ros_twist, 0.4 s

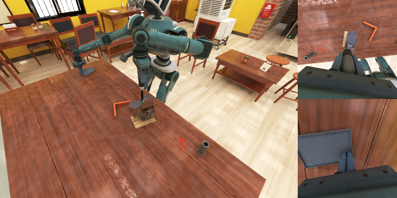R 543 -531 17, 11 3 -99, 91 39 12, 4. L 459 337 367, 2 0 -100, -34 -94 0, 30. Base. Camera 802 780 766, -48 -53 -70, -75 66 1

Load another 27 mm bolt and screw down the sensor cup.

right_twist: {linear: {x: 0.000, y: -0.002, z: -0.007}, angular: {x: -0.05, y: 0.16, z: 0.00}}
right_gripper: {position: 0.007}
left_twist: {linear: {x: 0.000, y: 0.000, z: 0.000}, angular: {x: 0.00, y: 0.00, z: 0.00}}
left_gripper: {position: 0.000}
cmd_vel: {linear: {x: 0.000, y: 0.000}, angular: {z: 0.000}}
